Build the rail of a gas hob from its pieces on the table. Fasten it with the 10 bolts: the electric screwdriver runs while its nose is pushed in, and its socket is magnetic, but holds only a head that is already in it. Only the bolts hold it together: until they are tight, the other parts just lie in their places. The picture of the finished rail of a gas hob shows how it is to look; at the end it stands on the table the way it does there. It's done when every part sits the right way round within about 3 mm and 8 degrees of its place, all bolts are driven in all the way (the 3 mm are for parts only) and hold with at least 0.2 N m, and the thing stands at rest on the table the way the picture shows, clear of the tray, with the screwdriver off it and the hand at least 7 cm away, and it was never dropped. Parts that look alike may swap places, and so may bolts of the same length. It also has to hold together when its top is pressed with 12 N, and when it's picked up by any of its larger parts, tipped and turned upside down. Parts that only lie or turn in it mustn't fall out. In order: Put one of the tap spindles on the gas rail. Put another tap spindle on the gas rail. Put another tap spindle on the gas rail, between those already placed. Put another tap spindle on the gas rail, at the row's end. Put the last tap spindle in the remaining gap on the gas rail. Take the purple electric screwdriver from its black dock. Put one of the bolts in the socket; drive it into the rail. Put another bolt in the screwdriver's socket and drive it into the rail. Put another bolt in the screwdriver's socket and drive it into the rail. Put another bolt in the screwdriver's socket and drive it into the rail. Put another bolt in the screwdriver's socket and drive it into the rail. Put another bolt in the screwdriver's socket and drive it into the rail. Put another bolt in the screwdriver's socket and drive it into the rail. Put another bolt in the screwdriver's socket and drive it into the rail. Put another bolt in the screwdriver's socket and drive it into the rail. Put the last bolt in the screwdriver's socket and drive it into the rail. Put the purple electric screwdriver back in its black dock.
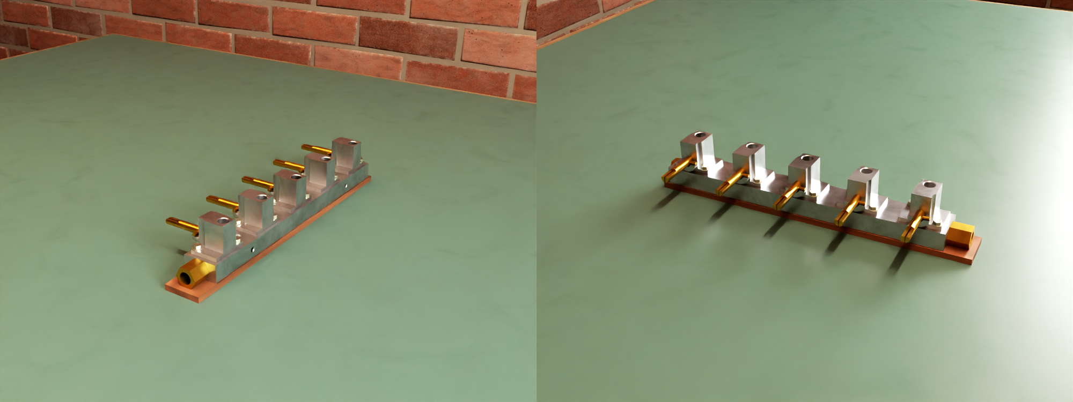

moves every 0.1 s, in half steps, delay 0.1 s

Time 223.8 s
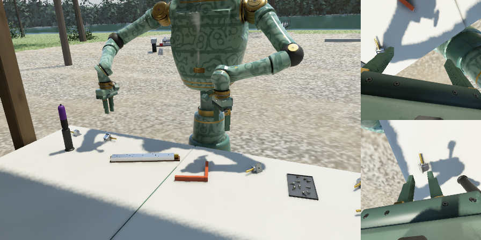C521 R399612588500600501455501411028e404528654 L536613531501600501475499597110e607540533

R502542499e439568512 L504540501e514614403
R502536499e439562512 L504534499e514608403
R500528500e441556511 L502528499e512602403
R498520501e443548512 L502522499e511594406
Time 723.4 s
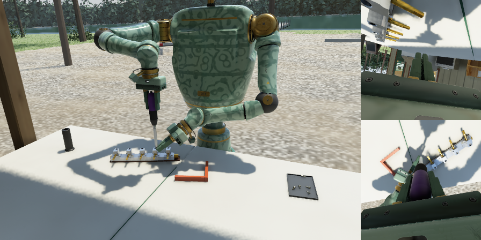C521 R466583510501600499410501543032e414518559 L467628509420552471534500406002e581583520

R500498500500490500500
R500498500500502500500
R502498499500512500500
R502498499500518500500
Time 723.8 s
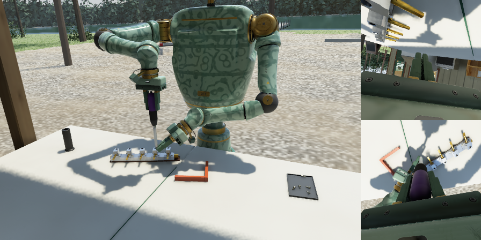C521 R465583510501600499409501540032e414518559 L467628509420552471534500406002e581583520

R502498499500514500500
R501498502500498500500
R501498502500488500500
hold
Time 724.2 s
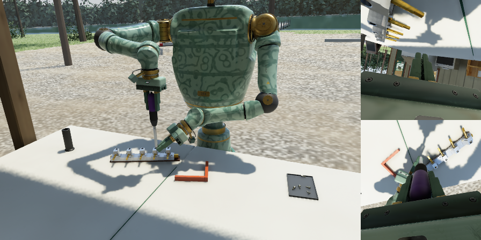C521 R466584510500600500411500546032e414518559 L467628509420552471534500406002e581583520

R500498500500498500500
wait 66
L501500502500500500515
L501500502500500500508
hold
hold
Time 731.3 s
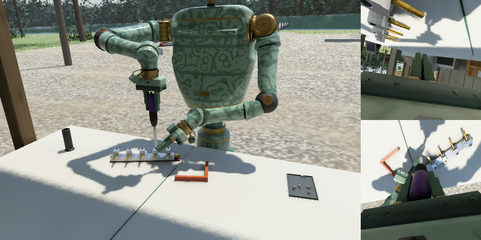C521 R465584510500600500410501543032e414518559 L467629510420552471534500406002e581583520

hold
hold
R501494502 L505494503
R501488502 L515488506
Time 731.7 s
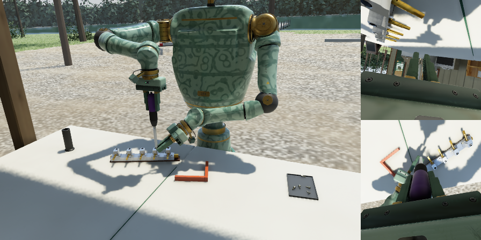C521 R465584509500600499410501543032e414518559 L467629510420552471534500406010e581583520

R501482502 L535486503506500498500
R501478502 L563488494517496494500e559488481
R494478506 L583492483527492491504
R480480521 L591496476530490490500
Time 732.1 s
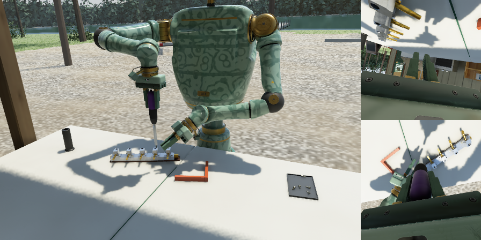C521 R465581510500600499410501543032e414516559 L475626510421556473535504406010e589582518

R459486543 L591500470532490489500
R438496562498500501500 L591504468534488487500
R427508573 L591506468534488487500
R426518577 L594506465531486486500
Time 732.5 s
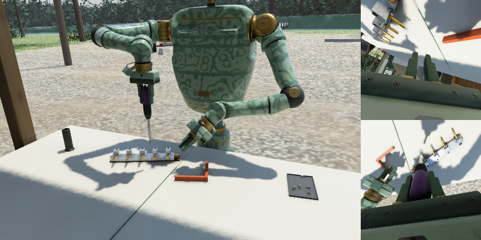C521 R457579518500600498410501543032e407514570 L494626504428567482543523413014e604574510

R435532570 L594506465529486486500
R448556559501500502500 L594508465531484486500
R468566542 L592508465531484486500e551448481
R490560522 L591508464529482484500
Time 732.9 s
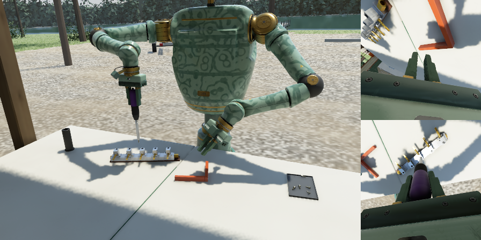C521 R443587533500600498410501543032e400519590 L514627497437577491555536425014e617562503

R504546507 L593508463528482482500
R507530502 L595508462528482482500
R504520501 L596508464526482483500
R503512501 L593508463525480481500
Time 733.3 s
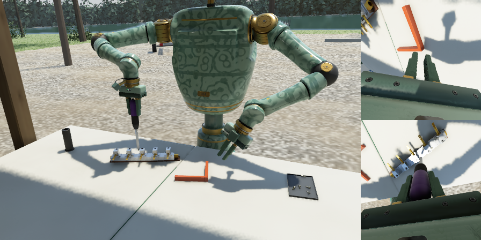C521 R442598535500600498410500543032e400524592 L534629489447585500569543442014e627551501

L593508463525480479500
R501500502 L593510463525480479500
R500498500 L594510465523480480500
L594510465520480479500
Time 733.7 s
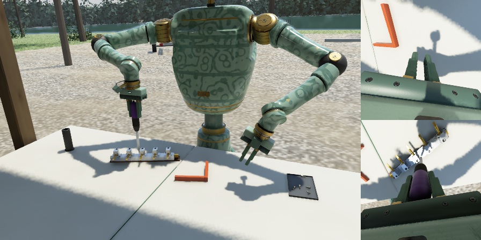C521 R442600536500600498410500543032e400525591 L554631481459591510582541461014e633543501

L591512464520478479500
L591514464520478477500
L591516464519480475500
L592516465517480475500
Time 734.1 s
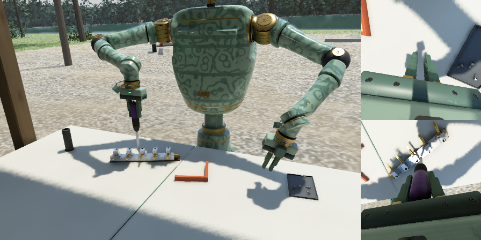C521 R442600536500600498410500543032e400525591 L574634473472594518593532481014e635541501

L590518466517480475500
L589522464517480473500
L582526467514482472500
L567530474511484475500
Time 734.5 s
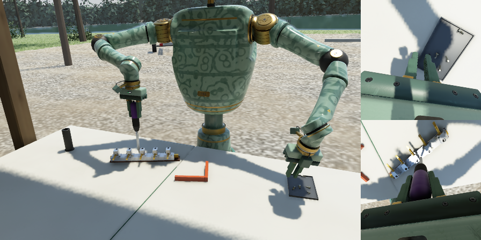C521 R442600536500600498410500543032e400525591 L594638465485595528599516499014e631542499

L549532482506488481500
L527532491504494486500
L512526498501498491500
L504516501
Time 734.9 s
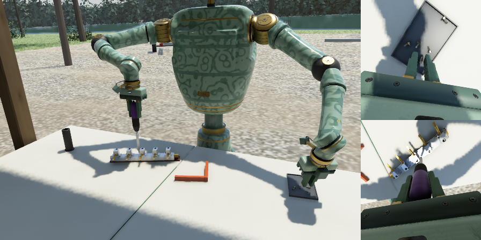C521 R442600535500600498410500543032e400525591 L605644461495594534600502509014e624548496

L500508500
hold
hold
hold
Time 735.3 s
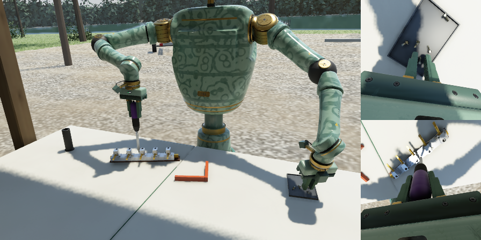C521 R442600535500600498410500543032e400525591 L605647461497594534600500509014e622550496

hold
hold
hold
hold
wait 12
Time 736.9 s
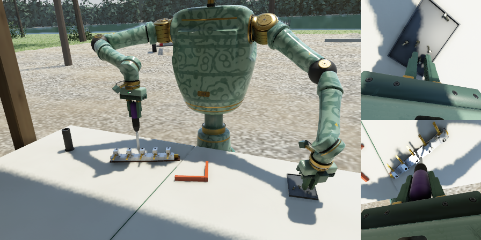C521 R442600535500600498410500543032e400525591 L605647461497594533600500509014e622549496

hold
hold
hold
hold
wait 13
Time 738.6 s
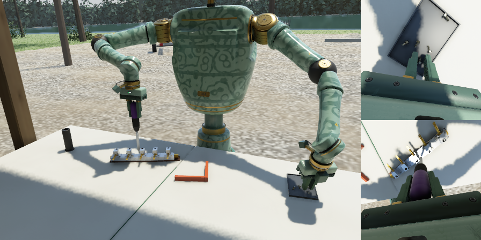C521 R442600535500600498410500543032e400525591 L605647461497594533600500509014e622549496

hold
hold
hold
hold
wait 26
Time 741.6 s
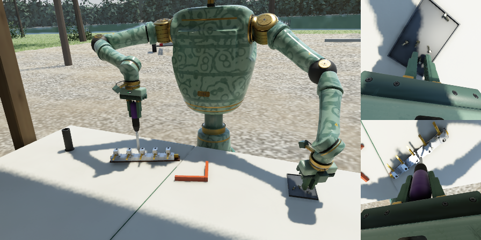C521 R442600535500600498410500543032e400525591 L605647461497594533600500509014e622549496

hold
hold
hold
hold
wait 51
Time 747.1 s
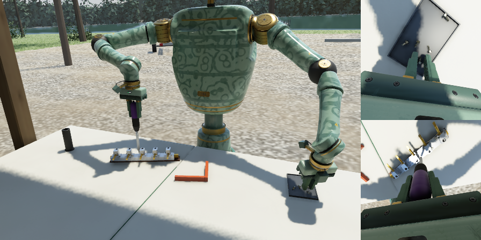C521 R442600535500600498410500543032e400525591 L605647461497594533600500509014e622549496

hold
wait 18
R503500501 L501500502500498500496
R505502503 L503504501
R504504501 L502508499500498500500e490502495
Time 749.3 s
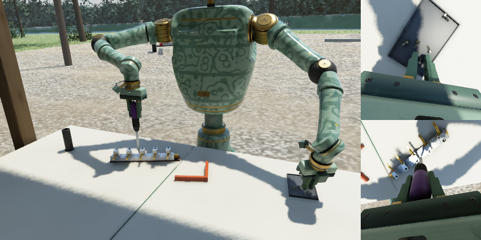C521 R442600535500600498410500543032e400526591 L605647461497594533600500510010e622549496

R502502499 L500510500
R502500499 L500508500
R503500503 L501508502
L500506500
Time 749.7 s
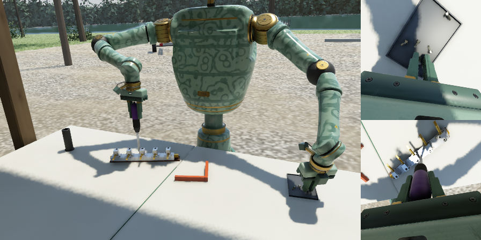C521 R443601535500600498410500543032e400526591 L605649461497594533599500510010e620550496

R499498504 L500504500
R497498503 L500502500500500500489
R497498499
hold
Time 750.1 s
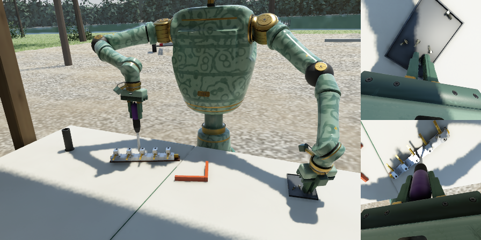C521 R443601536500600498410501543032e400526591 L605650461497594534599500510009e619551496

R502498499
hold
hold
hold
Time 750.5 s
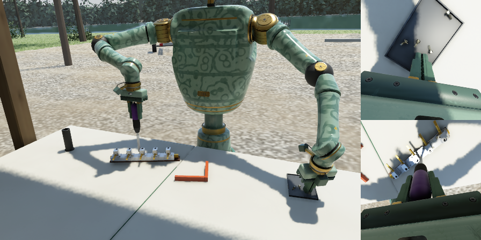C521 R443602536500600498410500543032e400526591 L605650461497594534599500511002e619551496

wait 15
R501498502 L501498502
R501506502 L501486502
R500516500 L496472501499502503500
R500514500 L472460509496508512500
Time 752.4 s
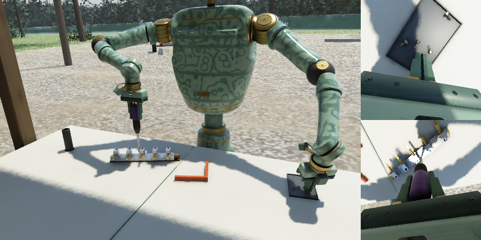C521 R443603536500600498410500543032e400527591 L605648461497594533599500510002e620550496

R501508502 L440452522490516522500
L417458529486520528500
R499508503 L404470536485520530500
L401478537484520528500
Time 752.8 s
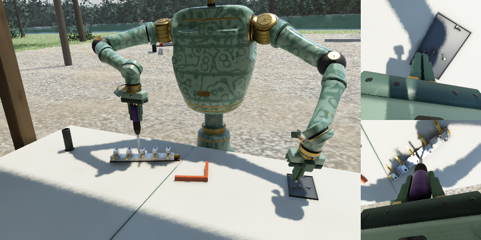C521 R443604536499600498410500543032e401528590 L592639466485595526599516497002e630543498

L400482535483522527500e508494504
L398486536483522527500
R500508500 L400488535481522525500
L401490537478522524500
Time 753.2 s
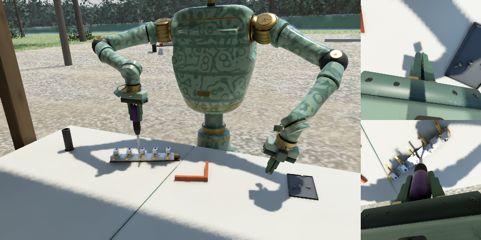C521 R443604536500600498410500543032e401528591 L570636473471594517592533479002e632542500

L401490537478522524500
L397492534478522522500
R499508503 L397492534475522521500
L400490535475520521500
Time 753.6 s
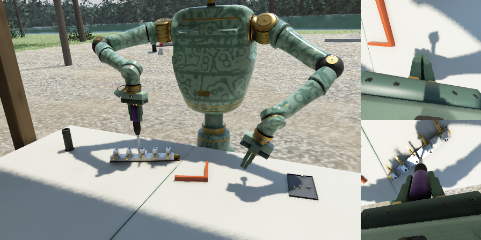C521 R443604536499600498410500543032e401528590 L549634481457590508580542458002e629547500

L402490536475520521500
L402492535473520520500
R501508502 L402492535472518518500
L402492535471518516500
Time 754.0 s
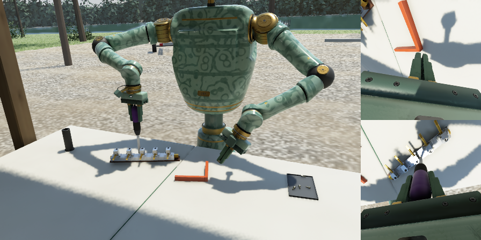C521 R443604536499600498410500543032e401528590 L530633488447585500568543440002e622555500

L402492536471518516500
R498508501 L402492535470516516500
L403492532468516517500
L404494534467516515500
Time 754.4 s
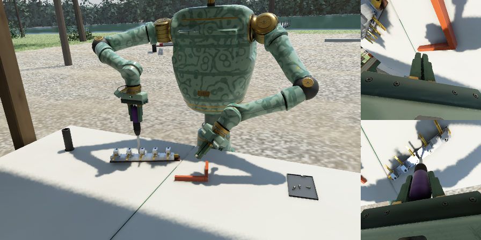C521 R443605536499600498410500543032e401528590 L508631495436576490554535423002e611566503

L404496534466514513500
L404494534466512513500
L406494533466510511500
L417496529470508510500
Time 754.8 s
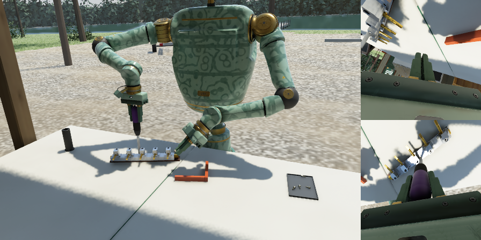C521 R443605536500600498410500543032e401528590 L487630503427565481541520411002e597576511

L430496525473508509500
L447496518479506507500
L461498515485504505500
L475500508491502503500
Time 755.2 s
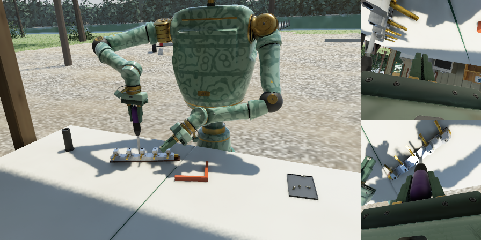C521 R443605536500600498409500542032e401528590 L471628508421555474535505406002e585582518

L485500505494500500500
hold
L498500501498500501500
hold
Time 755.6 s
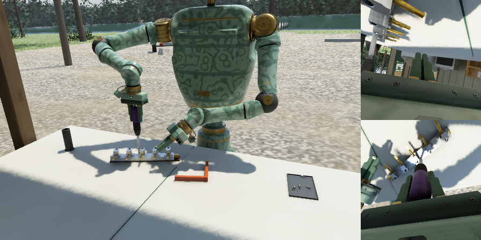C521 R443605536500600498410500543032e401528590 L467628510420553471534500406002e581583521

hold
hold
hold
hold
hold
hold
hold
hold
hold
hold
hold
L500500500
hold
hold
hold
hold
L500500500
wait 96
R501486502
R501456502
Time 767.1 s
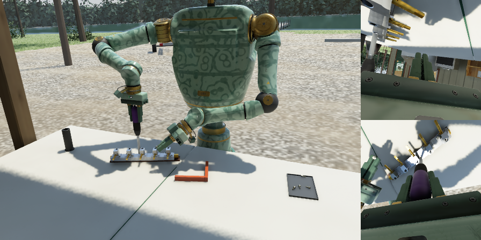C521 R443605536500600498410500543032e401528590 L467628510420552471534500406002e581583521

R503440497
R509436489
R521434474500498500500
R536428456
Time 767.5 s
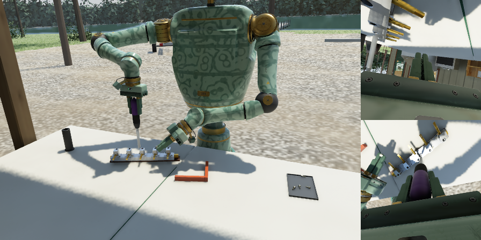C521 R444594535500600498410501543032e400523590 L467628510420552471534500406002e581583521

R547426444502498499500
R553428438
R556438433
R559450430500498500500
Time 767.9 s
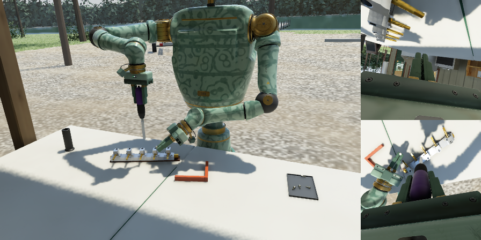C521 R453579523500600499409500542032e404515576 L467628510420552471534500406002e581583521

R555474438
R544506450499498498500
R526524470
R510528491
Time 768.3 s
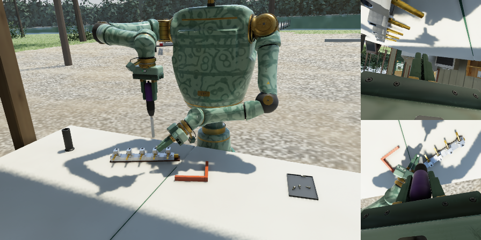C521 R464574510500600500409500541032e413511560 L467628510420552471534500406002e581583521

R500522500
R501512502500500500500
R501504502
hold
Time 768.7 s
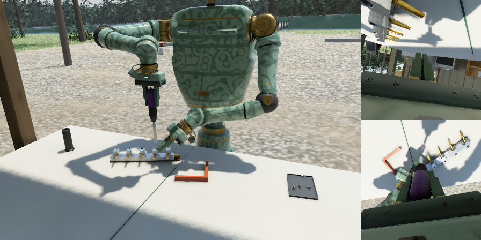C521 R465579509501600500409501541032e414515559 L467628510420552471534500406002e581583521

hold
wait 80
R501498502
R501504504
R504508507
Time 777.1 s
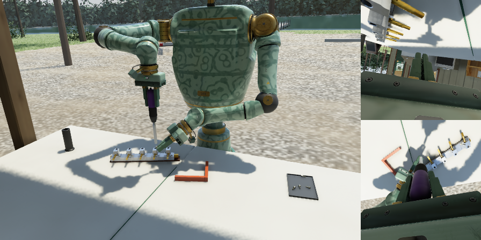C521 R465580509501600500409501541032e414515559 L467628510420552471534500406002e581583521

R504510505
R501510502
R500508500
R500504500
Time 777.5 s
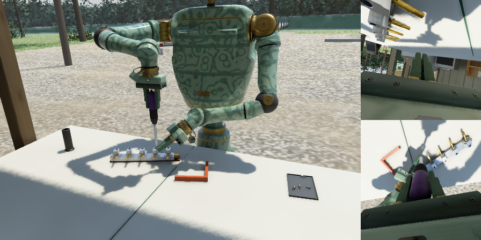C521 R466582509501600500409501541032e414517559 L467628510420552471534500406002e581583521

R501502502
hold
R501498502
R501498502500498500500
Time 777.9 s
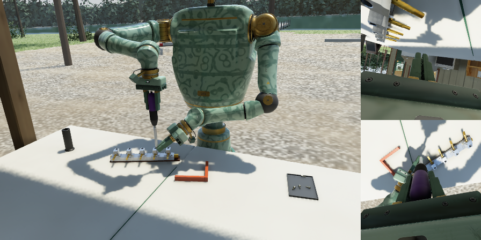C521 R466583509501600500409501541032e414517559 L467628510420552471534500406002e581583521

R501498502500492500500
R498498501500488500500
R500498500500498500500
R500498500500512500500
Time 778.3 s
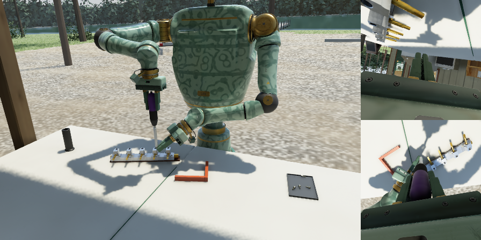C521 R466583509501600500407501536032e414518559 L467628510420552471534500406002e581583521

R502498499501518502500e501504497
R502498499500516500500
R503500501500502500500
R501500502498490501500
